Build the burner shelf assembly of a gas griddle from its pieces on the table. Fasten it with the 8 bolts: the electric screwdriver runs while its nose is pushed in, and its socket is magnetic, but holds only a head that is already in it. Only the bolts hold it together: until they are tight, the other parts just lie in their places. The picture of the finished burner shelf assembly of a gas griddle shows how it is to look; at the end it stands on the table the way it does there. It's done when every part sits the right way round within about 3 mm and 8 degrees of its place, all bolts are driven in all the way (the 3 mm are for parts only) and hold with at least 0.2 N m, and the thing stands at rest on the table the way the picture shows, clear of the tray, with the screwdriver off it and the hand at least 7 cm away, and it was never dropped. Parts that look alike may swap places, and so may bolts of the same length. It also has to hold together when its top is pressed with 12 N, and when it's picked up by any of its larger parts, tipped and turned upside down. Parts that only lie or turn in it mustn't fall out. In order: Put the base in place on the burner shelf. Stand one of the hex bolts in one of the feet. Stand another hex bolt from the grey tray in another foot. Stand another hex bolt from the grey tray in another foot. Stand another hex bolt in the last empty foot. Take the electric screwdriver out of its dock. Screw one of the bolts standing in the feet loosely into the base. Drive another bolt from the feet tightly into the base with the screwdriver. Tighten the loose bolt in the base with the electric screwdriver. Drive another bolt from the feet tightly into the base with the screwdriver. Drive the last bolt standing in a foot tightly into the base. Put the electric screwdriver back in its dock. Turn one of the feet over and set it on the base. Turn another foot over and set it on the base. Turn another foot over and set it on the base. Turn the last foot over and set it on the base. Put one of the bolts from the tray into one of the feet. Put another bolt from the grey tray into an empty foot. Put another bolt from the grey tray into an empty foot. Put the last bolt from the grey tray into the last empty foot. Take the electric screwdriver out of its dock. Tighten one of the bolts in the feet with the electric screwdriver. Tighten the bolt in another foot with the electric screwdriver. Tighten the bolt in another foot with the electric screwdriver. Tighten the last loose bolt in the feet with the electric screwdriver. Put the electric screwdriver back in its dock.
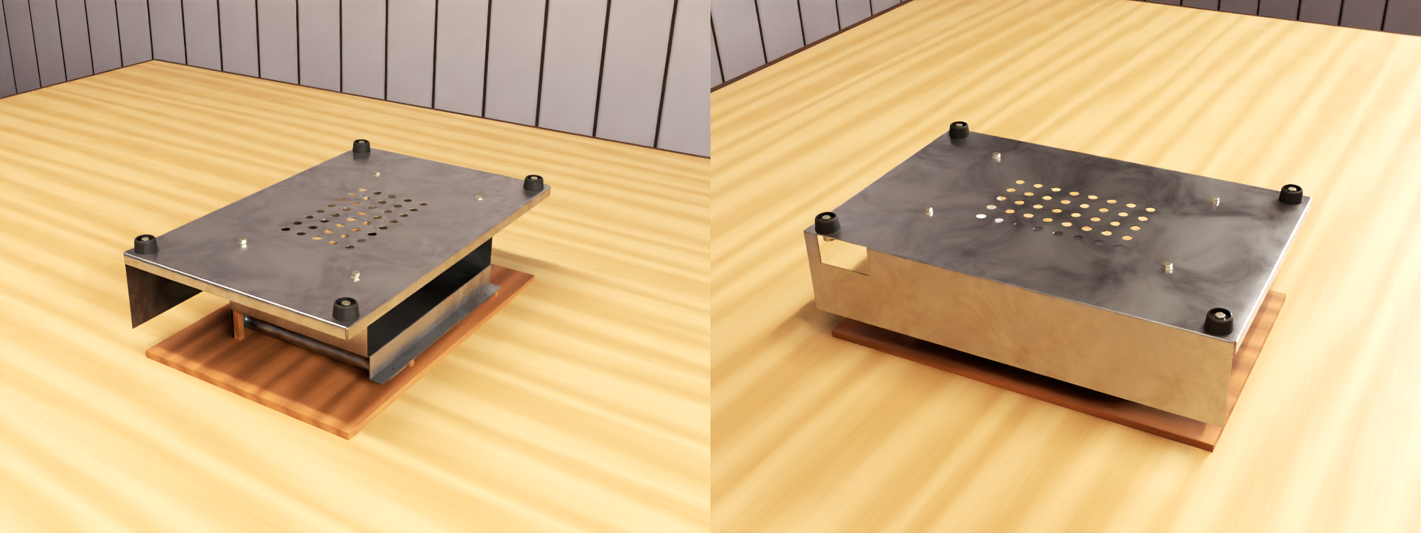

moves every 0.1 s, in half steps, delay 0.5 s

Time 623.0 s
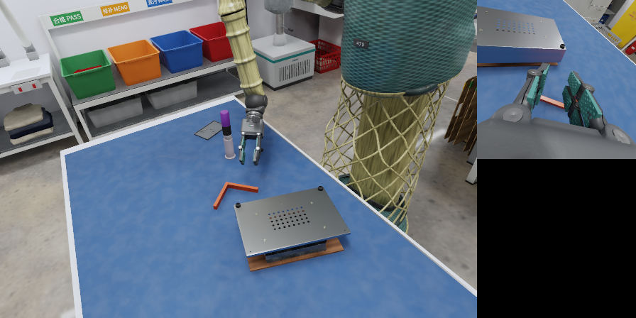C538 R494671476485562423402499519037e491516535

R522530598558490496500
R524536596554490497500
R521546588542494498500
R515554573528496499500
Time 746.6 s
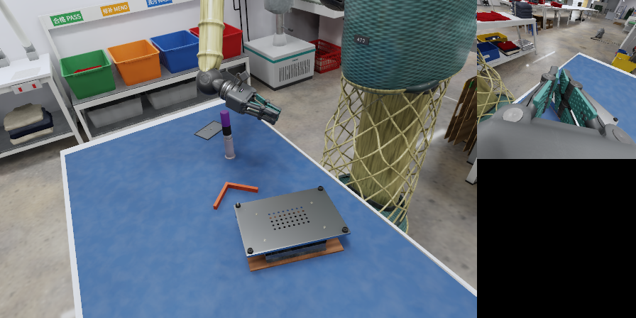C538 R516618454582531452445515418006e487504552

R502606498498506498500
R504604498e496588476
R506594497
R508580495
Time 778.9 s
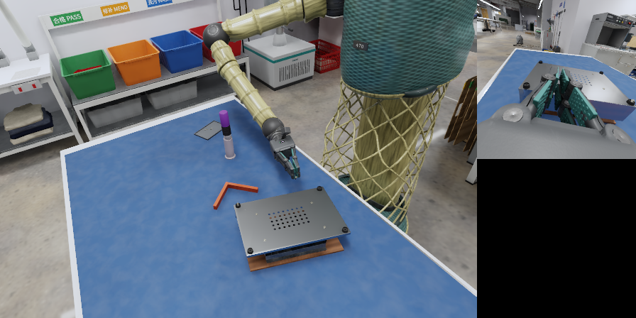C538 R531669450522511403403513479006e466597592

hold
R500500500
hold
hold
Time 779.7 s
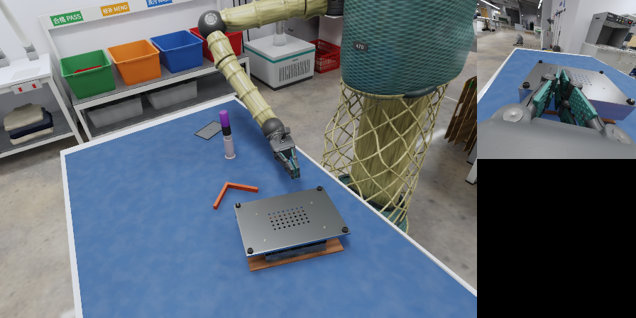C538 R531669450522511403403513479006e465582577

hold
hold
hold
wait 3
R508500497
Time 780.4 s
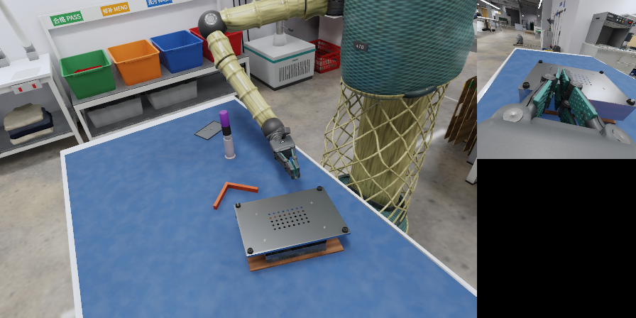C538 R531669450522511403403513479006e465582577

R520500494
R535502487
R546502481
R552502479
R554502479
R550504481
R541504484
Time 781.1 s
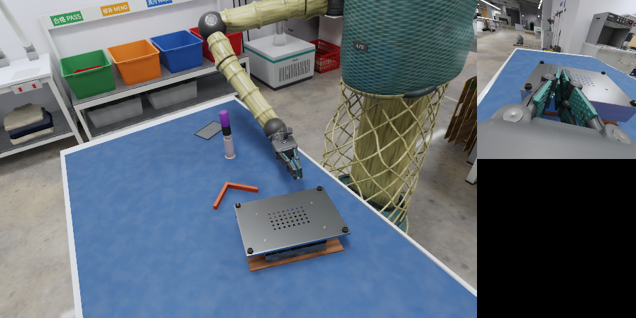C538 R533669449522511403403513479006e465582576

R529506487
R514510495
R506512499
hold
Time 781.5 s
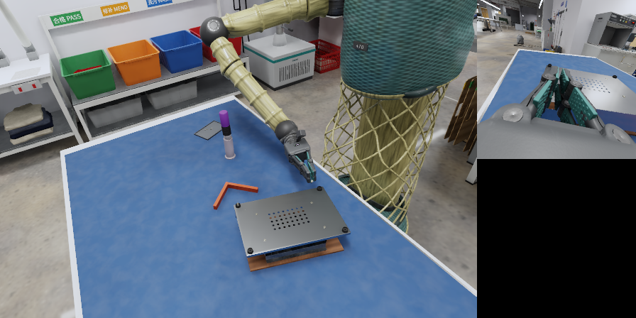C538 R544670444522511403403513479006e467586567

hold
hold
R500500500
hold
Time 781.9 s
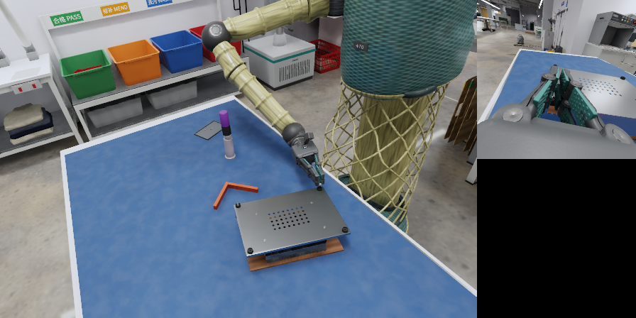C538 R549672442522511403403513479006e469588561

hold
R500502500
R500506498
R500508498
hold
R500502500
hold
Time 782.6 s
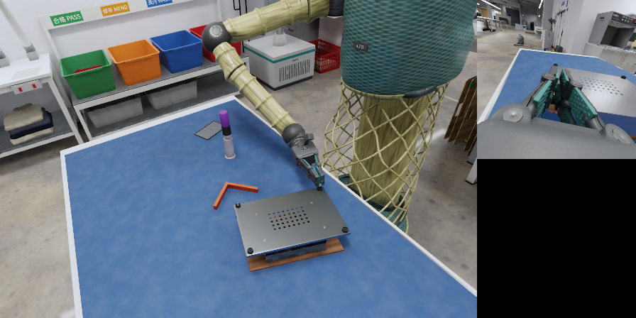C538 R550672442522511403403513479006e469589561

hold
hold
hold
R500502498
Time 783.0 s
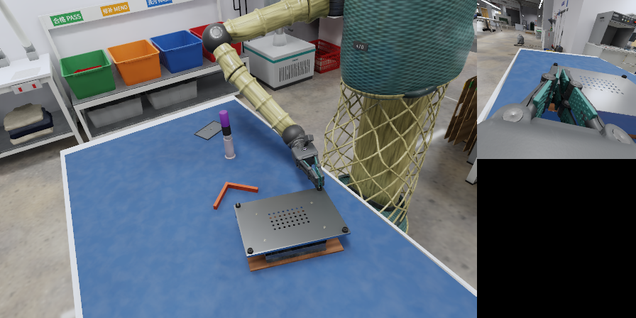C538 R549673442522511403403513479006e469590561

hold
R502502498
hold
R500502496
R500500498
R502500500
R502500500
R500502500
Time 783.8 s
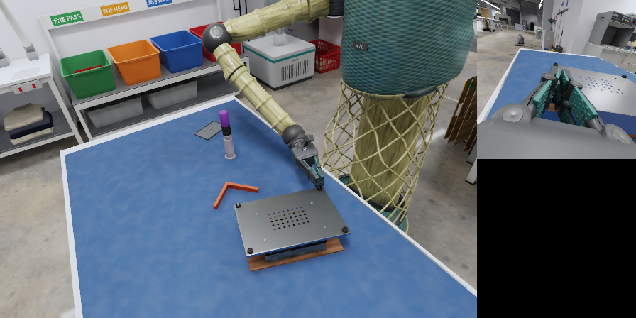C538 R549673442522511403403513479006e469590561

hold
R500502502
hold
R500502502
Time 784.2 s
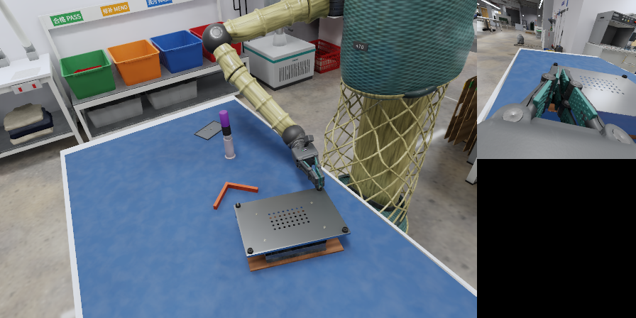C538 R550674441522511403403513479006e469590561

hold
hold
hold
hold
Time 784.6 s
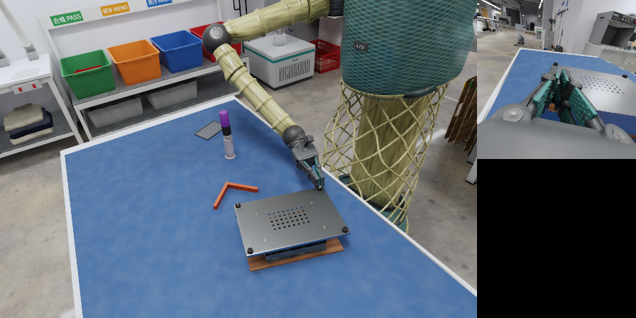C538 R550674442522511403403513479006e469590561

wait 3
Re503486486
hold
R500502502496500498500
R500502504490500497500
R501502506483500496500
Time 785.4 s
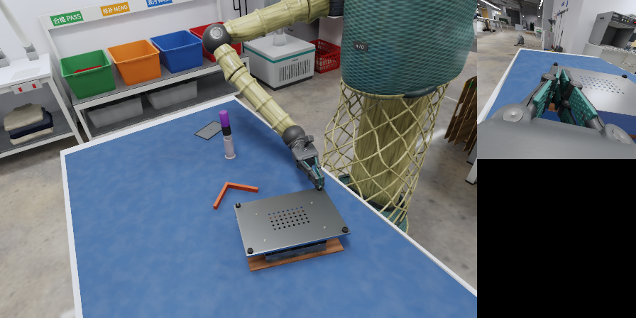C538 R550674442522511403403513479006e469591561

R501502506479500494500
R501504508475500494500
R501504508475500494500
R501504506480500496500
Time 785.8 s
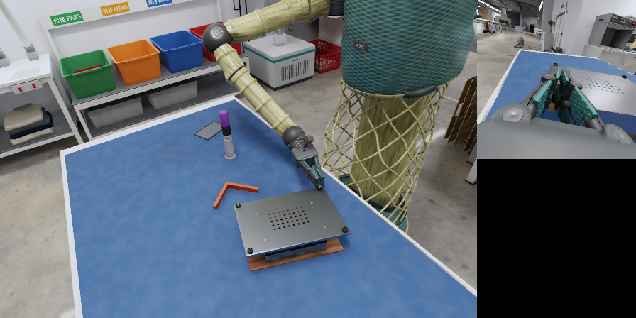C538 R550674442522508403403513479006e470590560

R502504504484500498500
R502502502490500497500
R500500500496500498500
hold
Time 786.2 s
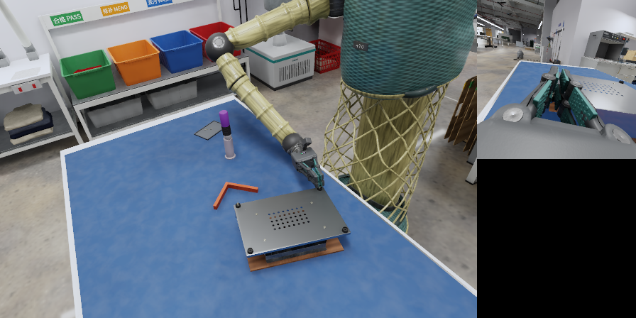C538 R550675444523492403404513477006e471599563

hold
hold
hold
R502500500500500500518
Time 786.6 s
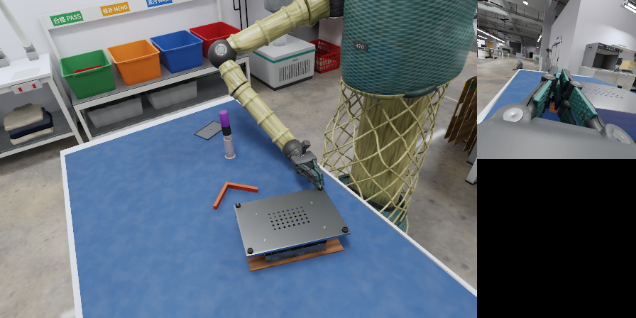C538 R550675444522482404404513475006e472607563

hold
hold
hold
hold
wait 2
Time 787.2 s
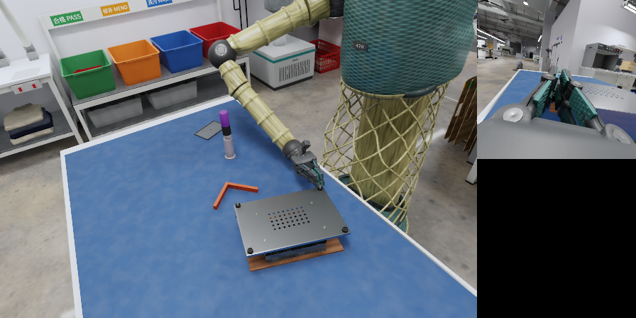C538 R550675444522482404404513475015e473607563

hold
hold
hold
hold
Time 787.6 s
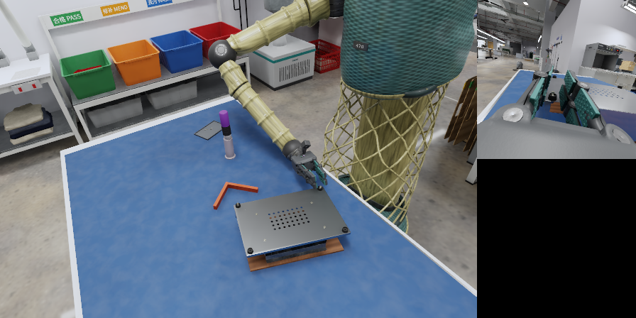C538 R550675444522481404404513475024e473607563

hold
hold
hold
hold
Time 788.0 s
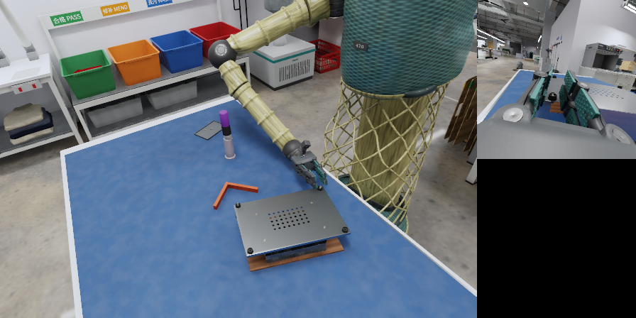C538 R550675444522481404404513475024e473607563

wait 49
R499488506
R497468514500500500505
R491452533501498506500
R483444554503496514496
R475450573505492528500
R472460585506488542500e470388565
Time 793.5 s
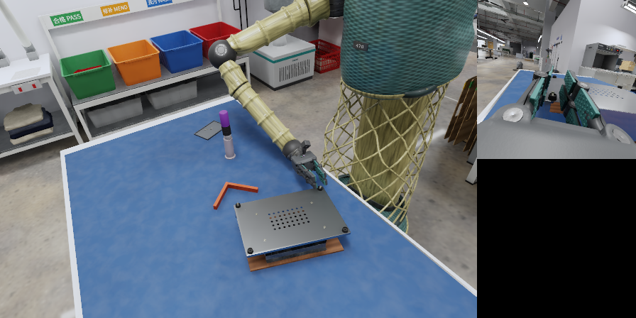C538 R550675444522482404404513475024e473607563

R473476589505482556500
R478488583504476566500
R479498576503472570500
R481500570499468570500
